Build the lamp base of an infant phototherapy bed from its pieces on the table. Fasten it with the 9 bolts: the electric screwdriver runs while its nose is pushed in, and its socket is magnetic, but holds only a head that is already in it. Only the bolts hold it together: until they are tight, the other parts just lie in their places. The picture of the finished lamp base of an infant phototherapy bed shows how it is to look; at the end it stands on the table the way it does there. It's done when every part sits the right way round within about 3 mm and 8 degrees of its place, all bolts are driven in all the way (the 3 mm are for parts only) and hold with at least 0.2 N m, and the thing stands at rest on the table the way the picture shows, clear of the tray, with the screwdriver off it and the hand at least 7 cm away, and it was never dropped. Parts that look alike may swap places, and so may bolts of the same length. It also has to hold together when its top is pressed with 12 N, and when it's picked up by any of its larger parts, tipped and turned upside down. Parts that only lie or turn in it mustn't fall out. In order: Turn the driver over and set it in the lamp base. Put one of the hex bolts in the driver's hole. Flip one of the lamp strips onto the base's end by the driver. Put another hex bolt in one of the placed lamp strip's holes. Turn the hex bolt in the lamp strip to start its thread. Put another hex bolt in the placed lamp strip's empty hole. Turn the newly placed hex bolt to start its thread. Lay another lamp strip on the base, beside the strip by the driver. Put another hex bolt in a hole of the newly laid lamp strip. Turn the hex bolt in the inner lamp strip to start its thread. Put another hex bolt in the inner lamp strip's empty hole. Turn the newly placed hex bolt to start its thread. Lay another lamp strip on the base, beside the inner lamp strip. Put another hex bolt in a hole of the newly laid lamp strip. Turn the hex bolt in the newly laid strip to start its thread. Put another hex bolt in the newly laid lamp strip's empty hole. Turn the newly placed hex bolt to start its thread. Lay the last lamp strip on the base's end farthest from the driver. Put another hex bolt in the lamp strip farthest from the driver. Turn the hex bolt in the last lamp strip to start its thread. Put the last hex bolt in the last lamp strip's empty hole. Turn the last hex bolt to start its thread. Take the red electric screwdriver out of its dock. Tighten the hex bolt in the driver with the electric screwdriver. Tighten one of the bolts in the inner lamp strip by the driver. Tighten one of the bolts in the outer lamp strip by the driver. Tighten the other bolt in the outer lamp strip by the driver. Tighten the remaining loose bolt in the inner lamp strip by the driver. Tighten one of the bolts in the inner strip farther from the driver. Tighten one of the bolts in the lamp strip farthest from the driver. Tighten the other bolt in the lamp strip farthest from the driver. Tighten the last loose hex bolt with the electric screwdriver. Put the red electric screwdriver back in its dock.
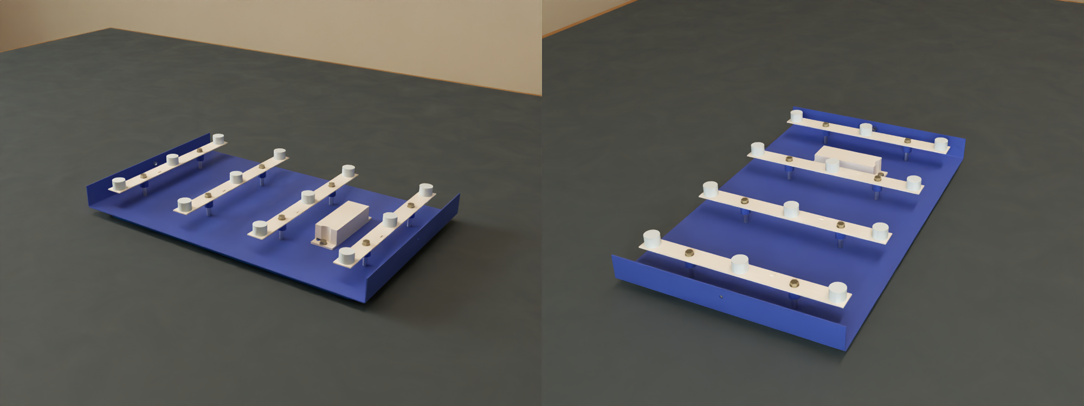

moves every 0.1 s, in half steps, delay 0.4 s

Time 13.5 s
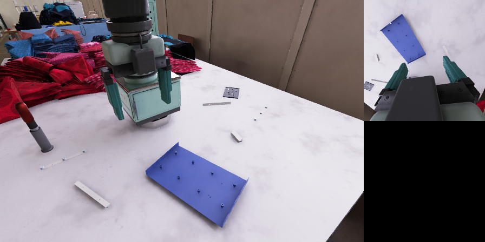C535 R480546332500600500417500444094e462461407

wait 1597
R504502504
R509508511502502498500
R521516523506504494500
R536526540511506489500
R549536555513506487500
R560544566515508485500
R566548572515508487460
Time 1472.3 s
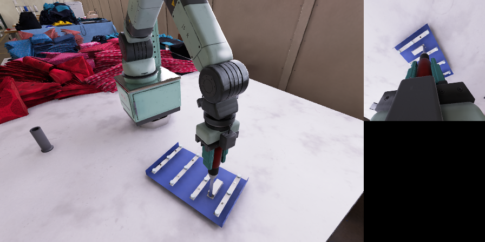C535 R520592334500600500414500449034e486483388

R500500500
R500500500
hold
R500502500
R502500500
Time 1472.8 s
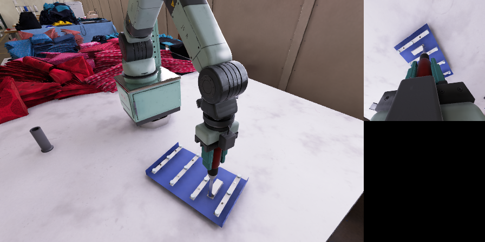C535 R520593334500600500414500449034e486483388

hold
hold
hold
hold
hold
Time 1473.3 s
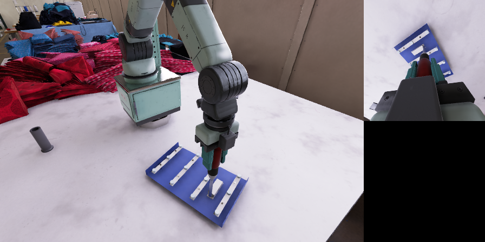C535 R520593334500600500414500449034e486483388

hold
hold
hold
hold
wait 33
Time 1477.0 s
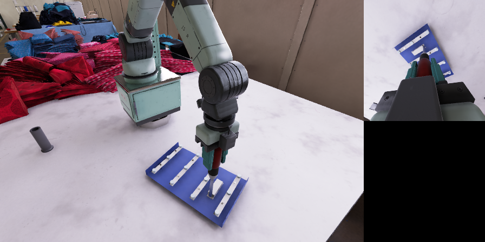C535 R520593334500600500414500449034e486483388

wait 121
R498498500
hold
R498500500
hold
hold
R498498500
hold
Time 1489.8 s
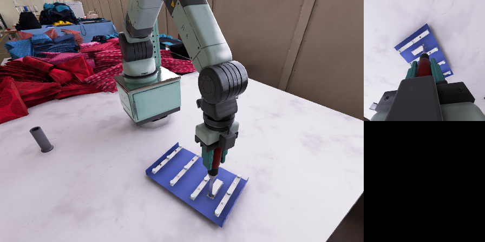C535 R520593334500600500414500449034e486483388

R498500500
R500500500
hold
R502500498
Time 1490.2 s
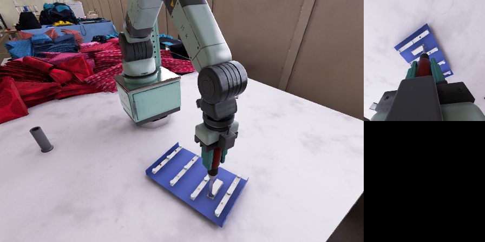C535 R520593334500600500414500449034e486483388

hold
R504498498
R502498500
R502500502
hold
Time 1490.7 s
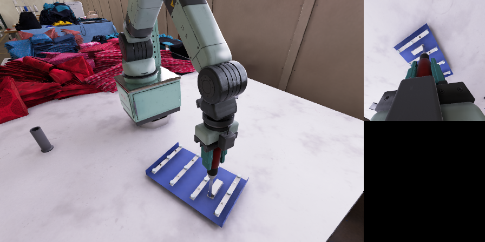C535 R520593334500600500414500449034e486483388

R500500504
hold
R498498502
R498498500
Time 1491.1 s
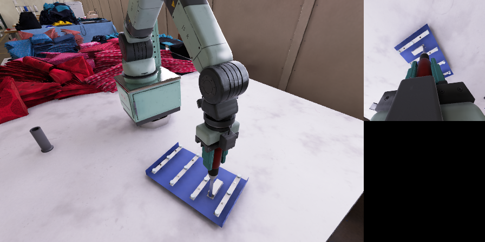C535 R520593334500600500414500449034e487483388

R498500498
hold
hold
R500498500
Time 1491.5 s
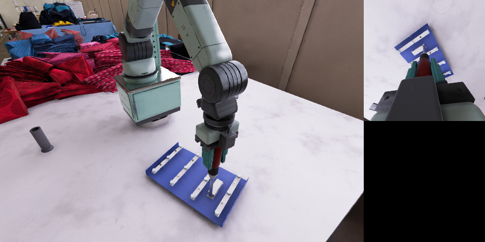C535 R520593335500600499414500449034e486482389

hold
hold
hold
hold
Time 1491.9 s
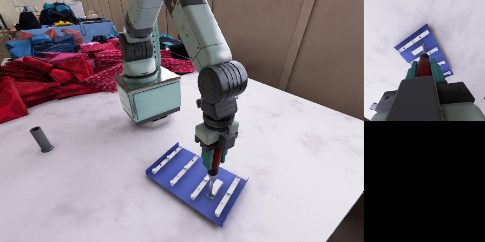C535 R520593334500600500414500449034e486483388

hold
hold
Re510500505
hold
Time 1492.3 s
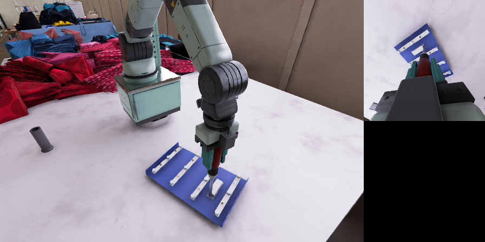C535 R520593334500600500414500449034e486483388

hold
hold
hold
hold
hold
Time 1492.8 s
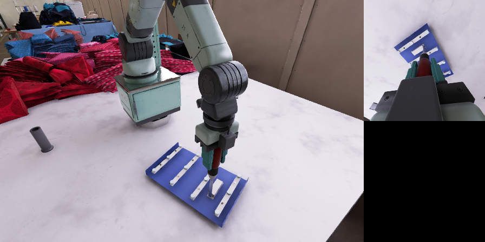C535 R520593334500600500414500449034e488483389

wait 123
R500496500
hold
R502496498
hold
hold
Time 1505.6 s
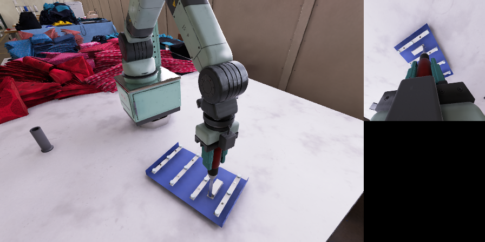C535 R520593334500600500414500449034e488483389

hold
hold
hold
hold
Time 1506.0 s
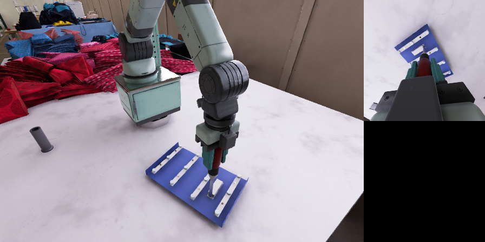C535 R520592334500600500414500449034e488483389

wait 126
R500500500
R502502500
R502504500
hold
R500502500
R500502500
hold
hold
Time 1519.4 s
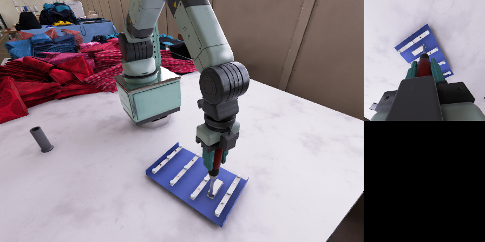C535 R520593334500600500414500449034e488483389

hold
R500500500
hold
hold
R500500500
R498500502
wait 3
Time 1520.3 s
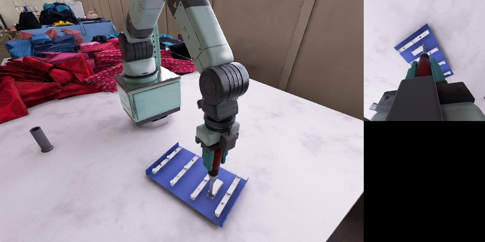C535 R520593334500600500414500449034e488483389

hold
R498500502
hold
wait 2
R500500500
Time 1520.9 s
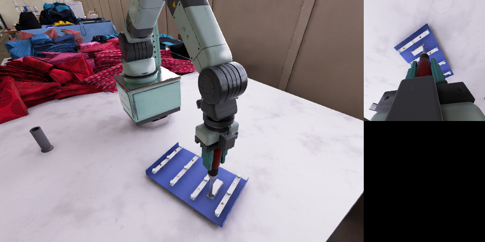C535 R520593334500600500414500449034e488483389

hold
hold
R500500500
hold
hold
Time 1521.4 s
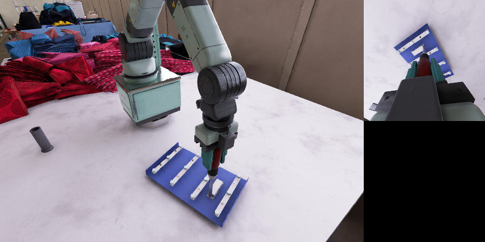C535 R520593334501600499414500449034e487483389

R500500500
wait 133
R500504500
R500510500
R500512500
hold
hold
hold
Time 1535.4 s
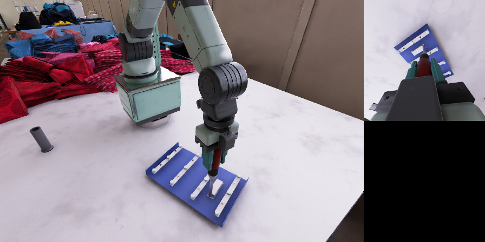C535 R520593334500600500414500449034e488483389

R498508500
hold
R500508500
hold
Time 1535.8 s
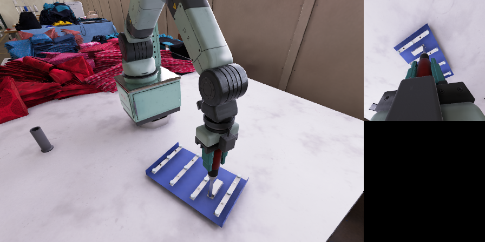C535 R520594334500600500414500449034e488483388

hold
R498508502
hold
hold
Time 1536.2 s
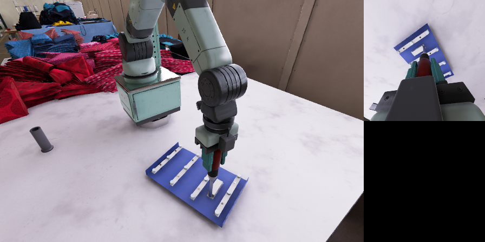C535 R520594334500600500414500449034e488484388

R500508500
hold
hold
hold
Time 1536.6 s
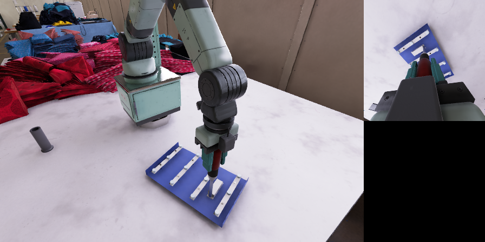C535 R520594334500600500414500449034e488483388

hold
R498508500
hold
hold
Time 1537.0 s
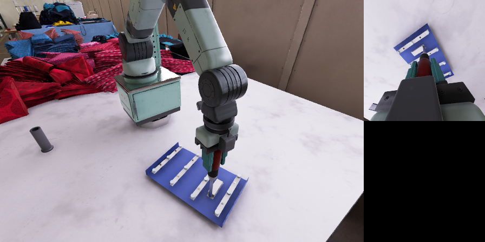C535 R520594334500600500414500449034e488484388

R500508502
hold
hold
hold
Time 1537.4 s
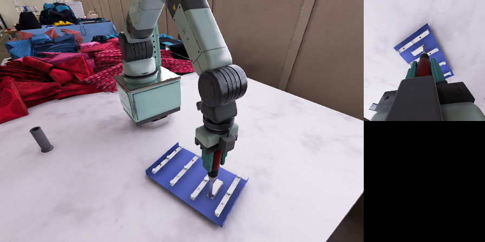C535 R520594334500600500414500449034e488484388

hold
R500508502
hold
R500508500
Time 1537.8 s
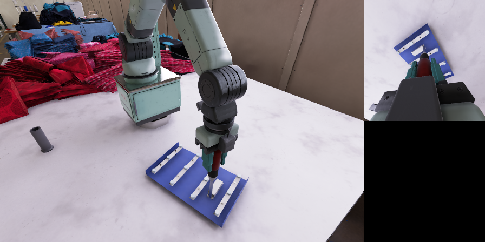C535 R520595334500600500414500449034e488484388

hold
hold
hold
R500508502
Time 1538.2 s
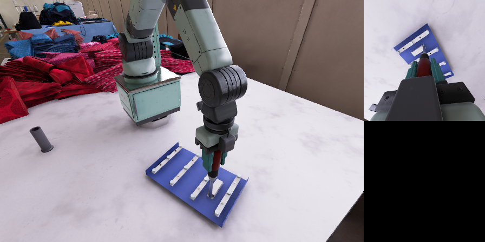C535 R520595334500600500414500449034e488484388

hold
hold
hold
hold
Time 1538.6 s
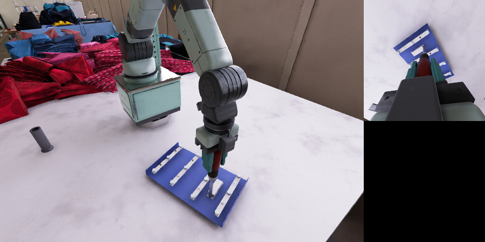C535 R520595334500600500414500449034e488484388

hold
hold
hold
hold
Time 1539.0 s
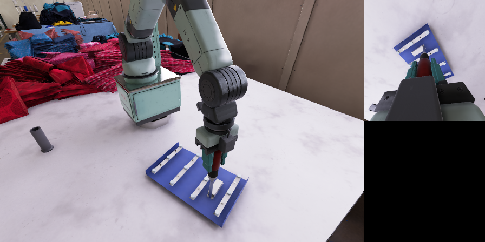C535 R520595334500600500414500449034e488484388

hold
hold
hold
hold
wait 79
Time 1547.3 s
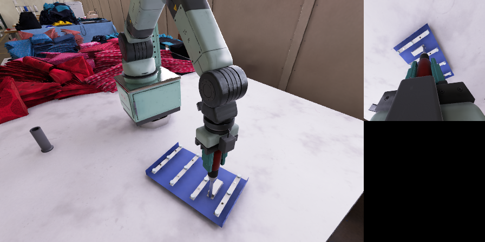C535 R520595334500600500414500449034e488484388

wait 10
R500502500
R500496500
R498482500
R498468502
R494450504
R488450505
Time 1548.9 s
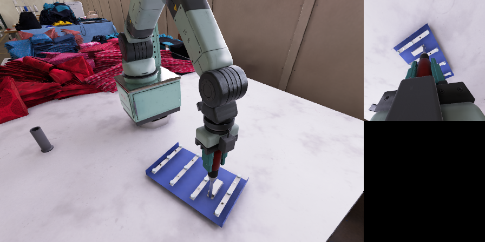C535 R520594334500600500414500449034e488484388

R467468512
R451488519
R459504515
R477512509
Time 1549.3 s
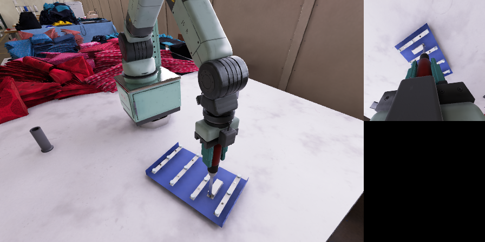C535 R519588335500600500414500449034e486479392

R496512504
R498508502
R500504500
R500504500
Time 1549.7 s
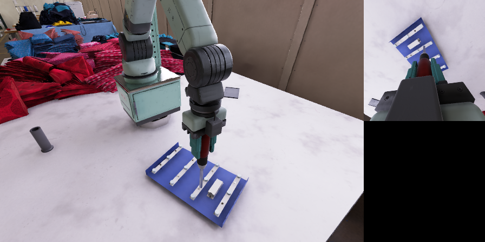C535 R512586337500600500414500449034e482475393

R500504500
R500504502
R500506502
R500508500
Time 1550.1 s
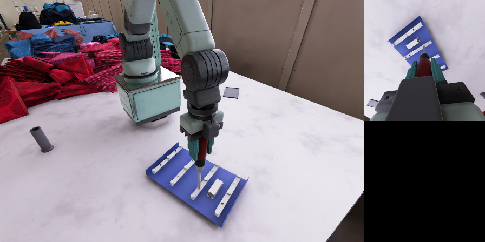C535 R511588338500600500414500449034e482476393

R500510500
hold
hold
R500508502
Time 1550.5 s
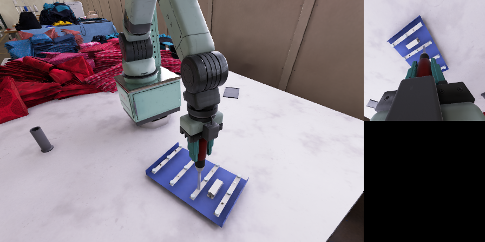C535 R511589338500600500414500449034e482476392

hold
hold
hold
hold
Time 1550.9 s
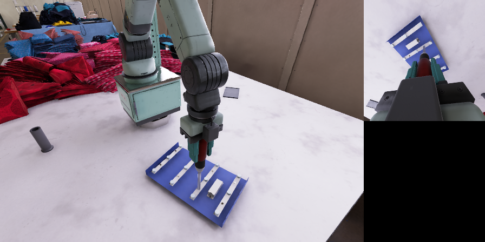C535 R511589338500600500414500449034e482477392

hold
hold
R498508500
hold
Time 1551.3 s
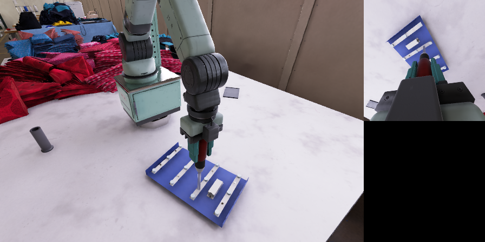C535 R511589338500600500414500449034e482477392

hold
hold
hold
hold
